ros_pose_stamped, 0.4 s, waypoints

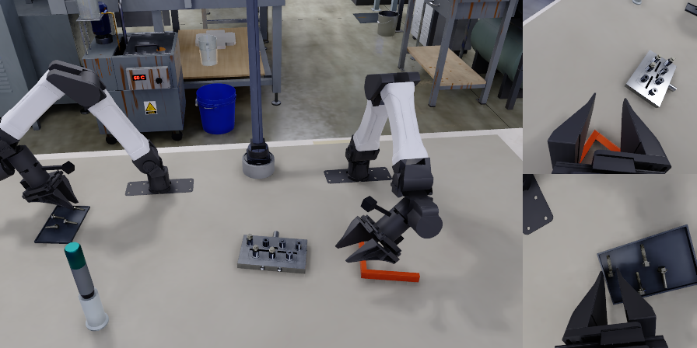R 147 -530 27, 7 37 -93, 97 -24 -2, 23. L 466 160 90, 21 -74 -64, -96 -27 -1, 45. Camera 1211 -80 847, -81 6 -58, 8 100 -1
right_pose: {position: {x: 0.1470, y: -0.5300, z: 0.0274}, orientation: {x: -0.775, y: -0.602, z: -0.144, w: 0.126}}
right_gripper: {position: 0.0226}
left_pose: {position: {x: 0.4664, y: 0.1602, z: 0.0901}, orientation: {x: 0.720, y: -0.551, z: 0.339, w: 0.252}}
left_gripper: {position: 0.0455}

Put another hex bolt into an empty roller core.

right_pose: {position: {x: 0.1473, y: -0.5311, z: 0.0205}, orientation: {x: -0.775, y: -0.602, z: -0.144, w: 0.126}}
left_pose: {position: {x: 0.4664, y: 0.1605, z: 0.0899}, orientation: {x: 0.720, y: -0.552, z: 0.338, w: 0.251}}
